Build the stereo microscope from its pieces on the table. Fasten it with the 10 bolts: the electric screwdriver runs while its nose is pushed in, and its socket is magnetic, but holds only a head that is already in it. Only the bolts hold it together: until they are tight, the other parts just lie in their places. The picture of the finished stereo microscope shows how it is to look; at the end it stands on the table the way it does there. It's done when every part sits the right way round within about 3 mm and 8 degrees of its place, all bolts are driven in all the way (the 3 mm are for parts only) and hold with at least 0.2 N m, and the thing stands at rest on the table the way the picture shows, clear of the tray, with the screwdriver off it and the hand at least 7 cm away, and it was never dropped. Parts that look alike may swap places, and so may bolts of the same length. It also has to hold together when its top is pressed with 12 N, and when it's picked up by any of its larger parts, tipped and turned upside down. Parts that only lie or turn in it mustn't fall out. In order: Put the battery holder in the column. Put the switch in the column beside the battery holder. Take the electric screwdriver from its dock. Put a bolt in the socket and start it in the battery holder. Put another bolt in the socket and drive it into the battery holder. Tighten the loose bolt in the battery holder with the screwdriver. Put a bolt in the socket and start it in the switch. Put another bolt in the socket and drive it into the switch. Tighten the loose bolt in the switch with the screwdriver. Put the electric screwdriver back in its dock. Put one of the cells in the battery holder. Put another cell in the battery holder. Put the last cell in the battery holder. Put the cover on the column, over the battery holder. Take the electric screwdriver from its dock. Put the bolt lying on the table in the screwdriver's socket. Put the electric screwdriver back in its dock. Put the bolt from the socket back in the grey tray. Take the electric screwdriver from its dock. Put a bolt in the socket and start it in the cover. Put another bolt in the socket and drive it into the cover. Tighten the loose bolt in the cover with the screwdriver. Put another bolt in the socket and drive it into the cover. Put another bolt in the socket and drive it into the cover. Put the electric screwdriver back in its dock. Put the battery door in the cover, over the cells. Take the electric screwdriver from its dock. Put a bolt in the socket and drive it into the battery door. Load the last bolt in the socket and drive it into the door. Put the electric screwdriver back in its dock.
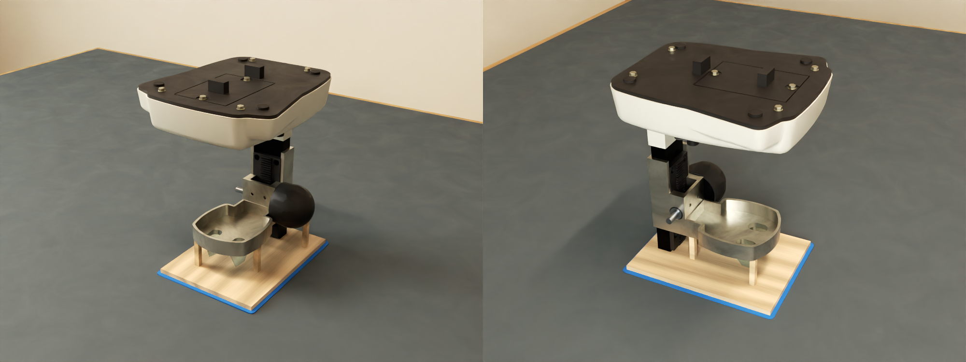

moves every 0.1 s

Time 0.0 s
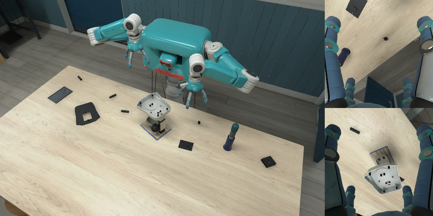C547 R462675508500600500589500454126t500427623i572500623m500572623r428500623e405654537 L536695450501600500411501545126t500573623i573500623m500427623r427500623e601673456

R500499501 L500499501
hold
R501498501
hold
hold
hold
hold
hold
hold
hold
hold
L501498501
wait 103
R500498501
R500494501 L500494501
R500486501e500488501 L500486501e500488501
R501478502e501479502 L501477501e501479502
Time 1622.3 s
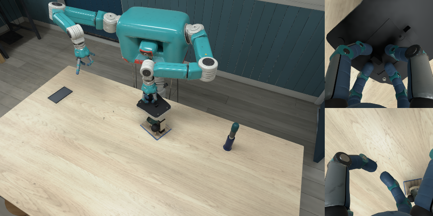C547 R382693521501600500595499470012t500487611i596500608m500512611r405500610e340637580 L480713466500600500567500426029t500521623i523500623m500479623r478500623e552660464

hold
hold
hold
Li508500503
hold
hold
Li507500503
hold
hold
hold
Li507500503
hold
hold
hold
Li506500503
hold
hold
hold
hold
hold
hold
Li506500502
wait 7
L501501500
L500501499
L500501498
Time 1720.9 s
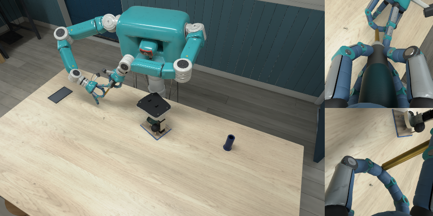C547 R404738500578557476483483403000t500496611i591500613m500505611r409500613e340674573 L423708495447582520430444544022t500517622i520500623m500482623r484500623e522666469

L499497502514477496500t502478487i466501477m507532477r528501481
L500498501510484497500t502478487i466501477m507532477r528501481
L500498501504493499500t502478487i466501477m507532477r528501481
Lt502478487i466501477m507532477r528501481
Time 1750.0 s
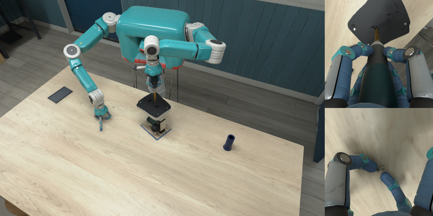C547 R401768476500600500600500500012t500487611i596500609m500513611r406500610e366677527 L487676458502600503420500561022t500517622i520500623m500482623r484500623e556637467

Rt500505500m500495500 Lt502478487i467501478m508532477r527501481
Rt500505500m500495500 Lt502478487i467501478m508532477r527501481
Rt500505500m500494500 Lt502478487i466501477m508532477r527501481
Rt500505500m500495500 Lt502478487i466501477m508532477r527501481
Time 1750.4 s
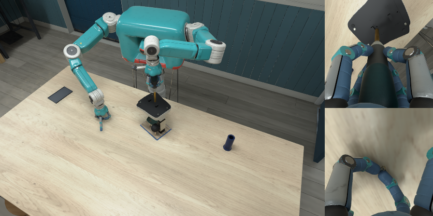C547 R401768476500600500600500500000t500494611i596500609m500507611r406500611e366677527 L487676458502600503420500561022t500517622i520500623m500482623r484500623e556637467

Rm500495500 Lt502478487i467501478m508532477r527501481
Rt500500499m500499499 Lt502478487i467501478m508532477r527501481
Rt500502498i498500502m500496497r500500499 Lt502478487i467501478m508532477r527501481
Ri496500503r502500501 Lt502478487i466501477m508532477r527501481
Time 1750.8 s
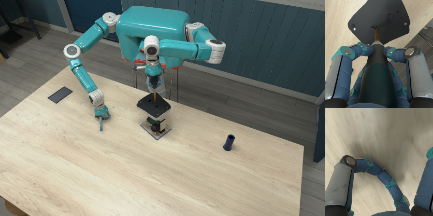C547 R401768476500600500600500500000t500495611i595500610m500506610r407500611e366677527 L487676458502600503420500561022t500517622i520500623m500482623r484500623e556637467

Ri495500504r503500502 Lt502478487i466501477m508532477r527501481
Ri496500504m500496498r503500502 Lt502478487i467501478m508532477r527501481
Ri495500504r503500502 Lt502478487i467501478m508532477r527501481
Lt502478487i467501478m508532477r527501481
Rt500503498i496500503 Lt502478487i466501477m508532477r527501481
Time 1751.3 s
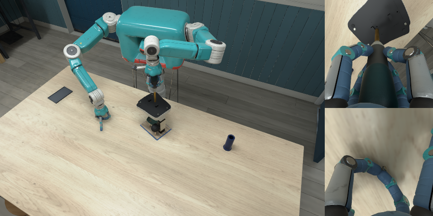C547 R401768476500600500600500500000t500495611i592500612m500506611r409500613e366677527 L487676458502600503420500561022t500517622i520500623m500482623r484500623e556637467

Rr502500502 Lt502478487i466501477m508532477r527501481
Lt502478487i467501478m508532477r527501481
Lt502478487i467501478m508532477r527501481
Lt502478487i467501478m508532477r527501481
Lt502478487i466501477m508532477r527501481
Lt502478487i466501477m508532477r527501481
Lt502478487i467501478m508532477r527501481
Lt502478487i467501478m508532477r527501481
Lt502478487i467501478m508532477r527501481
Lt502478487i466501477m508532477r527501481
Lt502478487i466501477m508532477r527501481
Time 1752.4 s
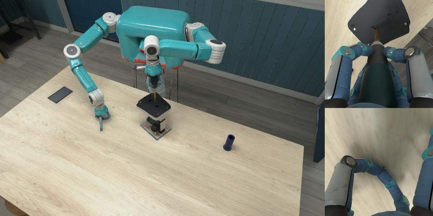C547 R401768476500600500600500500000t500495611i591500613m500506611r408500612e366677527 L487676458502600503420500561022t500517622i520500623m500482623r484500623e556637467

Rt500505497m500493495 Lt502478487i467501478m508532477r527501481
Rt500508494m500489491 Lt502478487i467501478m508532477r527501481
Rt500509492i496500503m500486488r505500504 Lt502478487i467501478m508532477r527501481
R500498501t500509492i495500504r506500504 Lt502478487i466501477m508532477r527501481
